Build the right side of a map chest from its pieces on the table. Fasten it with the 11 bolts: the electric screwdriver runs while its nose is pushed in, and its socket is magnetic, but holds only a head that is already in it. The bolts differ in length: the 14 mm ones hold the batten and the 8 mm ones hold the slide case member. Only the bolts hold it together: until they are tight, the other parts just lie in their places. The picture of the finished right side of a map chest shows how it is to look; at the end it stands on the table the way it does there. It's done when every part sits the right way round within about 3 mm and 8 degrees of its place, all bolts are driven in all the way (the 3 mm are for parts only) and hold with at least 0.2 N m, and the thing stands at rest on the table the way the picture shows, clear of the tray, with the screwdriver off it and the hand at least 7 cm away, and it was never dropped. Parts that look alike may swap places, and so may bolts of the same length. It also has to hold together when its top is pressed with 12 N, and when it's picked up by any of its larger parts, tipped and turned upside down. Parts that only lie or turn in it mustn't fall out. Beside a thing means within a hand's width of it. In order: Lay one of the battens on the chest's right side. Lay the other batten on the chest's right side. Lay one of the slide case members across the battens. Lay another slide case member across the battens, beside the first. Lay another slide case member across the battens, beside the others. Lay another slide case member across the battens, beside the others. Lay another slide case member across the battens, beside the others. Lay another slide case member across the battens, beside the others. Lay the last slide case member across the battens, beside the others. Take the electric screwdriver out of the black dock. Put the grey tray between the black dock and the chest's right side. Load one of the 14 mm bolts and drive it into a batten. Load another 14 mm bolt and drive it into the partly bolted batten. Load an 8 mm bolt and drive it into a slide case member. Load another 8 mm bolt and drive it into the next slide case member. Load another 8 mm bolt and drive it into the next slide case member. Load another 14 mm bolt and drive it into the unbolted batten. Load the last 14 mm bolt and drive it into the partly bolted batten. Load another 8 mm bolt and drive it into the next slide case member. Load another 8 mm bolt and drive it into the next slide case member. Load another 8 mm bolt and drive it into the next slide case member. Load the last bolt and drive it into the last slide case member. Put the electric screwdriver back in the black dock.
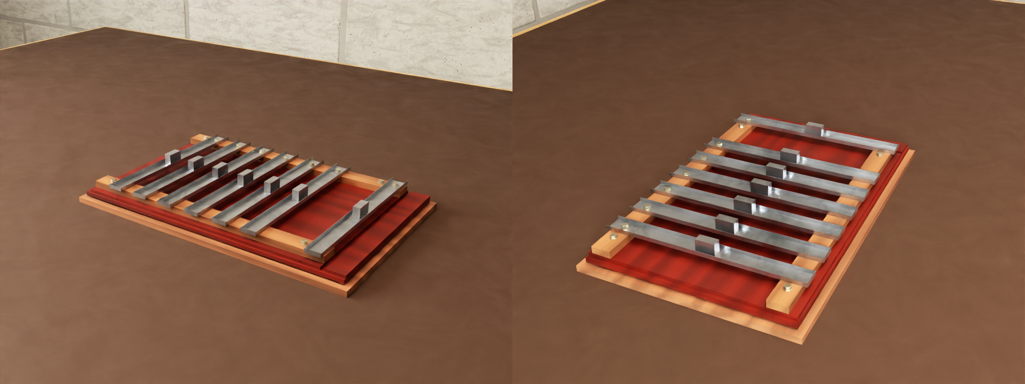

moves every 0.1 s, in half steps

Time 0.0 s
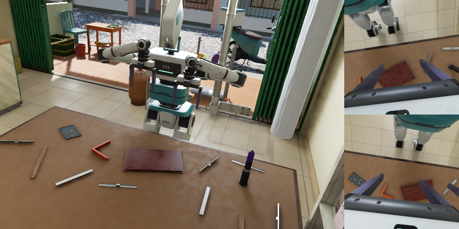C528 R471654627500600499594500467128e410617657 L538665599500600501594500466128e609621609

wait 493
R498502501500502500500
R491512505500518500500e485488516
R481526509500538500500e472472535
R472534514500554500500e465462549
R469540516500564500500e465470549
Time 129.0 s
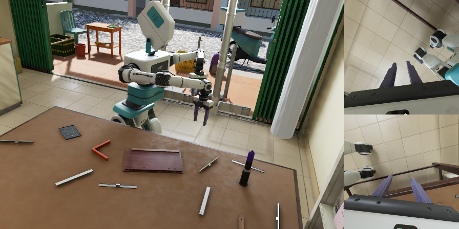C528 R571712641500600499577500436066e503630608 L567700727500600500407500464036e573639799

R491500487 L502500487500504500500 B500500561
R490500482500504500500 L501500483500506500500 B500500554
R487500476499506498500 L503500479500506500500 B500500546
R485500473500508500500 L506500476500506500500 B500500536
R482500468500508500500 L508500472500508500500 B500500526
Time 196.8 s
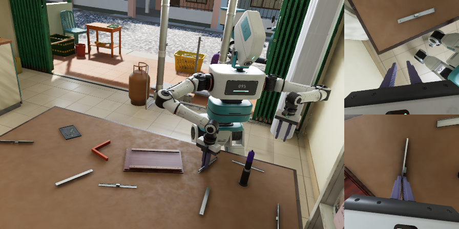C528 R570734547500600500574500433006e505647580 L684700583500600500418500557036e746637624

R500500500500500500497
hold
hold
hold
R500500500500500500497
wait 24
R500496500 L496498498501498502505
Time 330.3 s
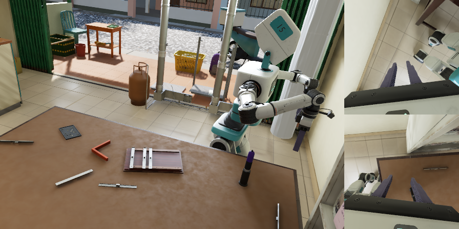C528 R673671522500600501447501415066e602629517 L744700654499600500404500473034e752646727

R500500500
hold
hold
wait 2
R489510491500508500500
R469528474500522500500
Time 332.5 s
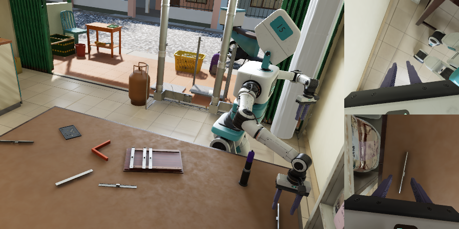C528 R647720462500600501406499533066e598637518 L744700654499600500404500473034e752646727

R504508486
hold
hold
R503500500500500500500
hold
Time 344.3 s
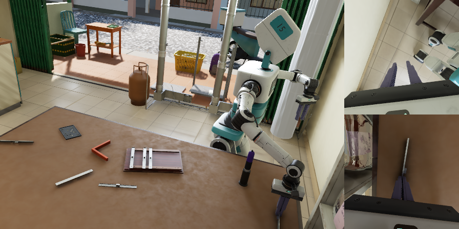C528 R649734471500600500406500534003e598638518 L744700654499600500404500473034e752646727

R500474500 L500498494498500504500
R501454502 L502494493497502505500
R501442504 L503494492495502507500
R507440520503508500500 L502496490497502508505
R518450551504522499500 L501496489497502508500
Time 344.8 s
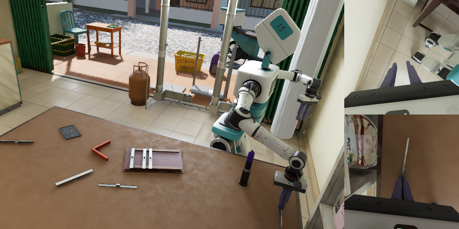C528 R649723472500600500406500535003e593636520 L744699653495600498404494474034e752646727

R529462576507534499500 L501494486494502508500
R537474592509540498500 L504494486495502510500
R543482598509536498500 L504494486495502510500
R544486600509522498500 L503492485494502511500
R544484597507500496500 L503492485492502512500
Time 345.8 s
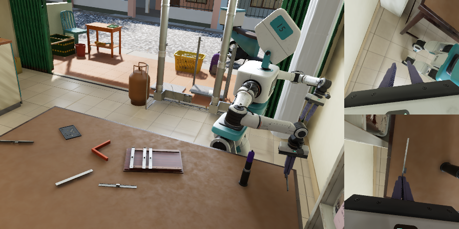C528 R671709520510599507403508524003e590634521 L746694643473595487406471481039e752647725

R533486551492432488500 L504492483492502512504
R531488545491432489500 L504492483492504512500
R528490542491432489500 L504492483492504512500
R528490542491432489500 L504492483492502512500
R528486542488432489500e520496493 L504492483492502512500
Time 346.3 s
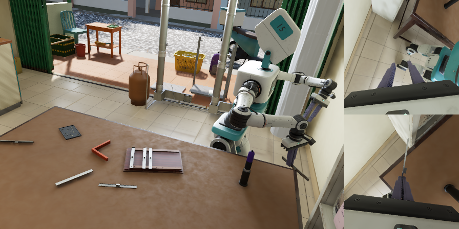C528 R680706533515599507410516459003e595635519 L747692639461590481410458486043e753649722

R528486542485432489500 L504492483494502511500
R528488542486434491500 L503490482494502511500
R525488541486434491500e525496492 L503490482492502512500
R525486541486432491500 L504490483491502511500e504514489
R527486543485432489500e530494492 L504490483491502511500
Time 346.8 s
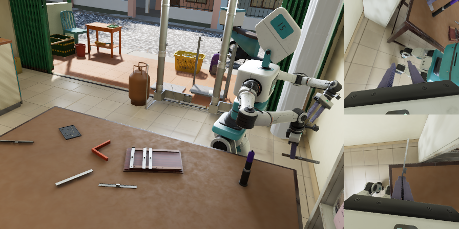C528 R687702544521598504456513411003e602635517 L748689634451584475415448491043e754650719

R528486545484434490500 L504490483492502512504e505510485
R530486543484434490500e540486491 L506488482492502512500
R527490543482434492500 L504492483492502512500e503512485
R530486543482434492500e546488495 L506488482491502511500
R528490545481434493500 L504494483492502512503e503514482
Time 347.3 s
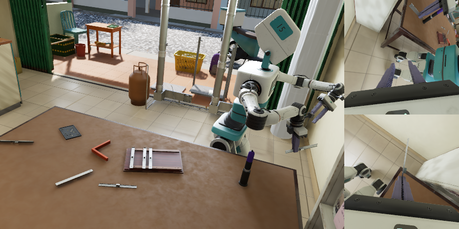C528 R695699556526597503519498402003e613634515 L749687629441575470422437497047e755652714

R530488543479434491500e550488496 L506490482492500512500
R528490545479434491500 L504492483492500512500e503512482
R528488545479434491500e551488501 L504488483492502509500
R527490543478434493500 L505492485492502509500
R528486542478434493500 L505488485491502511500
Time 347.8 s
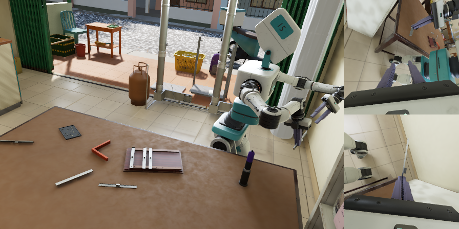C528 R702696568532595501572476435003e628631515 L750684624433566466429430504046e755653709

R527488543478436493500 L504492486494500511500
R530488543476436494500e557484511 L502488487492500509500
R531488545475436493500 L502490487494502508500
R534486545472436492500 L502490487494502508505
R539484548472436492500 L502490487494500508503
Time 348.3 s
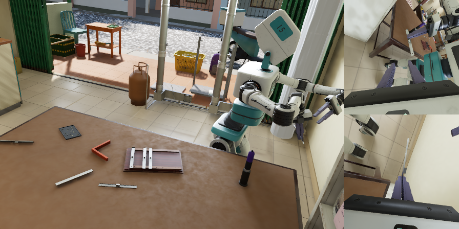C528 R711693580538593499593463495003e644627518 L751681621427557463436424509046e756656705

R545484551471438491500 L502494490495500507500
R556482555470444489500e582470543 L504494489495502507500
R567480559468454488500 L504494489495502507500
R577480555474472485500 L503496492497500505500
R583482547484498482500 L502496493495500504500
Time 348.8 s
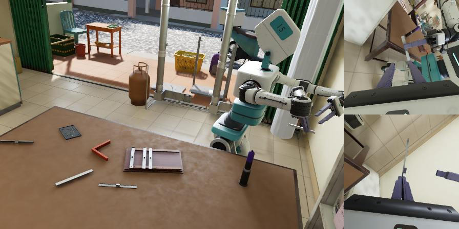C528 R727688595547588492579461547003e668620531 L752679618423550461441420513049e756656701

R577484537494514481500 L502494493495500504500
R562486528500518484500 L503496495498500504500
R540492518501514489500 L502496496498500504500
R518496508 L500498497498500501500
L499500498
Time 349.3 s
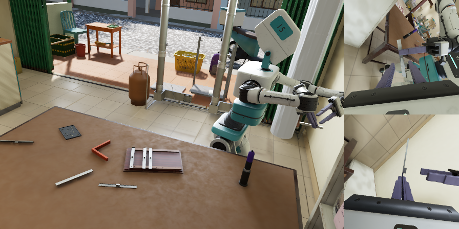C528 R742685602556581484579454540003e680620542 L752678617421547460444419515049e756656699

R500500500502500499500
hold
hold
hold
L501500502 B500500504
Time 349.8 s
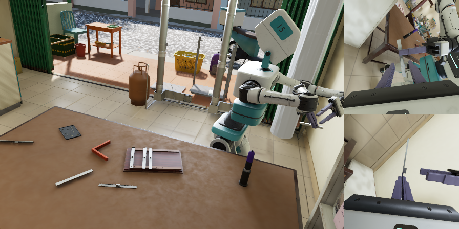C528 R742685602556581485579453540003e680620542 L752678617421547460444419515049e756656699

R504500510500496500500 L504500510500496500500 B500500517
R511500528500492500500 L508500530500492500500 B500500535
R517498544498488501500 L511500549500488500500 B500500548
R514498544498490501500 L509500547500490500500 B500500550
R507500523500494500500 L504500523 B500500541
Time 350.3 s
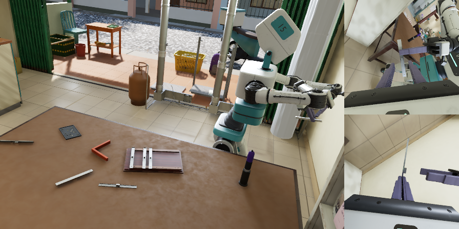C528 R750685626558582496569454556003e696620553 L757678643432547443441419502049e746657724

R498500491502500499500 L498500491500502500500 B500500524
R493500464502508499500 L496500461500508500500
R489500454502512499500 L496500450500512500500
R491500463500510500500 L497500460500510500500
R496500480 L497500479500506500500
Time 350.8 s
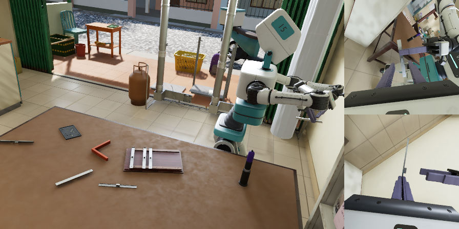C528 R749685620558581495570453553003e698620551 L756678637430547447442419505049e745657719

R498500494
hold
hold
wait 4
B498500500
B492500500
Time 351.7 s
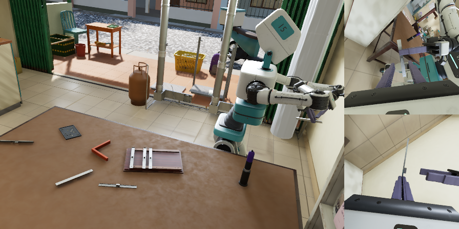C528 R748685620558581495571453553003e697620550 L756679637429547447442419505049e745657718

B482500500
B471500500
B461500501
B453500501
B446500500
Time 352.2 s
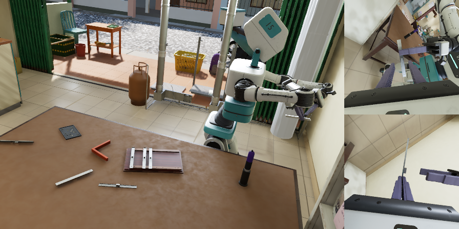C528 R729685627558581495571453553003e681620556 L737678644429547447442419505049e729657724

B440500500
B436500501
B434500501
B434500501
B436500501
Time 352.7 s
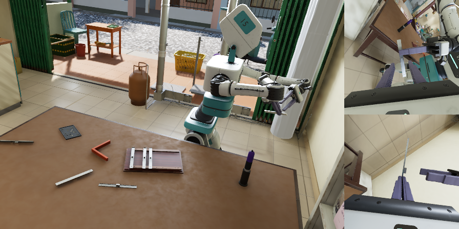C528 R696685639558581495570453554003e649620568 L703678656430547447442419505049e696657736

B439500500
B444500500
B450500501
B458500501
B467500500
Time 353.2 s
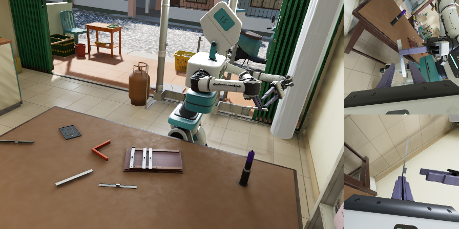C528 R669685649558581495570453554003e621620578 L677678665430547446442419505049e668657746

B477500500
B487500500
B496500499
R502502496 L502502496 B500500495
R499502490500502500500 L501500489500502500500 B501500488
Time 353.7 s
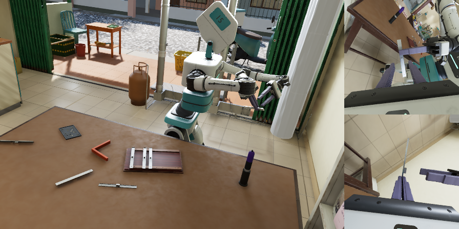C528 R665685649558581494571453553003e614620580 L673679665429547447442419506049e662657748

R494500484500504500500 L497498481500506500500 B500500481
R492498478500506500500 L494500478500506500500 B500500475
R492500478500506500500 L496502477500506500500 B499500469
R493500480500506500500 L494500478500506500500 B499500463
R493500480500506500500 L494498478500506500500 B500500457
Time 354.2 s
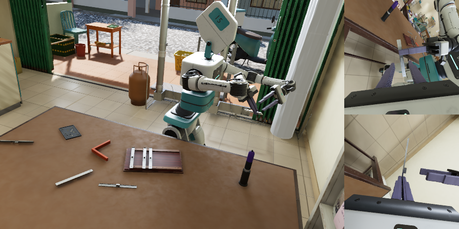C528 R658685631556581484579453540003e601620571 L668678646421547460444419516049e669656729

R491500481500506500500 L494500478500504500500 B500500452
R490500482500506500500 L493502480502504499500 B500500447
R488498484500504500500 L491500481502504499500 B500500442
R490498485500504500500 L493498482500504500500 B500500437
R490500485500504500500 L491500484500504500500 B500500433
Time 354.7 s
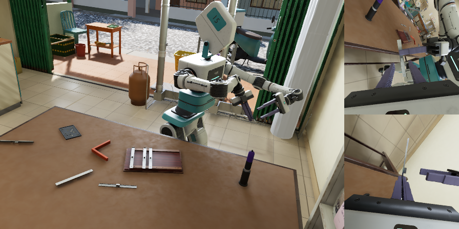C528 R641685606550581470586453518003e574620562 L656678618413547483450419530049e675654697

R490500488500504500500 L491500487499504498500 B500500429
R491500489500504500500 L491500487499504498500 B500500426
R489500491500504500500 L491500489 B500500423
R491500492500504500500 L492500491500502500500 B500500420
R492500494 L493500492500502500500 B500500418
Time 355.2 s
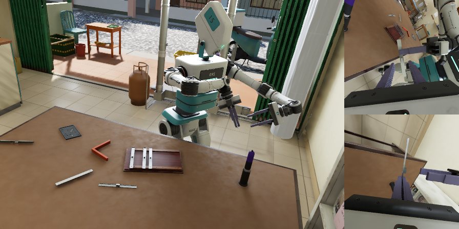C528 R616685585540581457588453492003e537620561 L633678592412547508461419543049e672653658

R493500495 L493500495500502500500 B500500418
R496500498500502500500 L495500497 B500500417
R497500500 B500500416
L499500498 B500500416
B500500417
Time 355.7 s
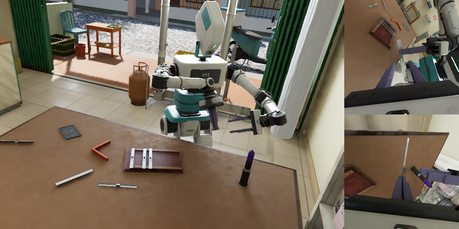C528 R578685570522581446579453461003e499620574 L596678570421547539479419554049e657653622

B500500419
R504498502 L503500503 B500500421
R507498502501498502500 L505500503 B500500422
R506500500 L507500502500498500500 B500500425
R507500499500498500500 L508500501 B500500428
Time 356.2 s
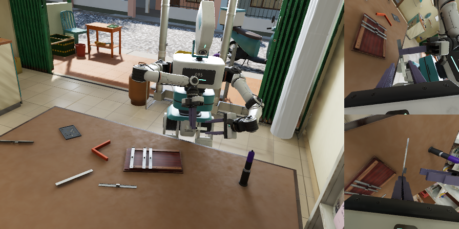C528 R545685569505581442565453440003e471620596 L563678564436547560495419558049e636653595

R510500499 L511500501500496500500 B500500432
R513500499500498500500 L511500501 B500500436
R514500498500496500500 L514500498498496501500 B500500440
R514500498500496500500 L514500498498496501500 B500500445
R516500497500496500500 L517500498500496500500 B500500450
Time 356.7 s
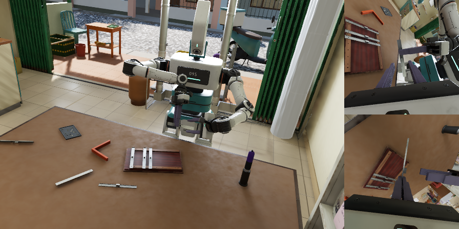C528 R524685573493581442551453428003e455620618 L540678565449547572507419558049e618654579

R517500496500496500500 L520500499500496500500 B500500456
R519500494500494500500 L519500497500494500500 B500500462
R519500494500494500500 L520498496500494500500 B500500467
R519500494500496500500 L520498496500494500500 B500500473
R519500491500496500500 L523500496500494500500 B500500480
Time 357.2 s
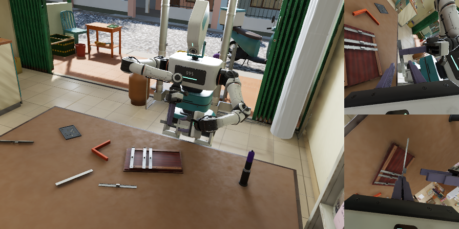C528 R515685577488581443545453424003e450620630 L530678567455548575511419558049e611655571

R522500492500494500500 L524502495500494500500 B500500487
R522500492500492500500 L524500495501494502500 B500500493
R520498493498494501500 L522500494501496502500
R518498493500496500500 L519500497500496500500
R512500495500496500500 L513500499
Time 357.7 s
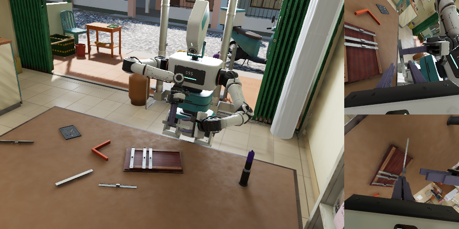C528 R518685575490581443548454425003e452620631 L534678566452547574510419558049e616657571

R506500498 L507500499500498500500
R503500500
L502500499
hold
hold
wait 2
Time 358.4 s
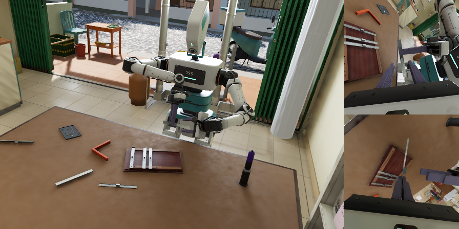C528 R519685575490581443548453426003e453620630 L535678566452547574510419558049e617657571

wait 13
L500500500500500500492
L497506508
L489514520
L482520531500500500492
L477522538
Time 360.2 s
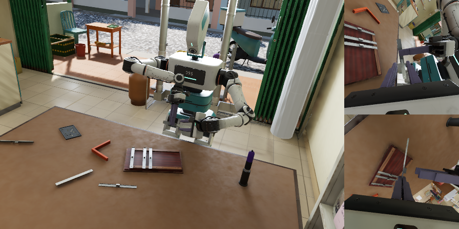C528 R519685575490581443548453426003e453620630 L532682571452547574510419558034e618659572

L479520537500500500492
L484518530
L486514523500500500492
L487512519
L492506512501498502497
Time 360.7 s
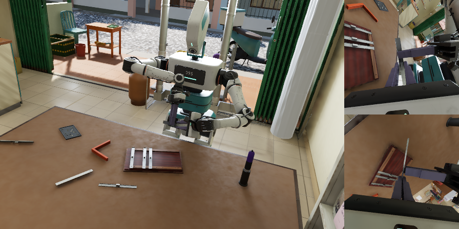C528 R519685575490581443548453426003e453620630 L528686578452547574510419558015e619663573

hold
L502500499500500500500
L502500499500500500494
L500500500
L500500500500500500497
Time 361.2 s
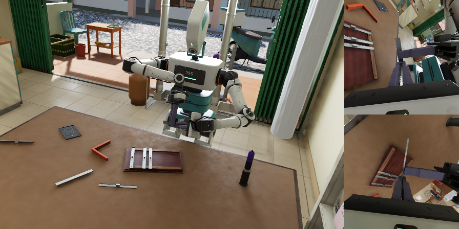C528 R519685575490581443548453426003e453620630 L528686578451547574510419558007e619663574

hold
L500500500500500500497
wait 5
R500500500500500500518
hold
hold
hold
hold
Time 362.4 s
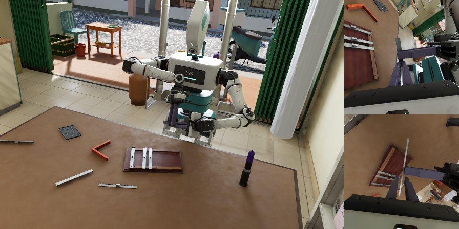C528 R519685575490581443548453426021e453620630 L528686578451547574510419558007e619663574

R501496504
R502488509
R502478514
R501472520
R502478517
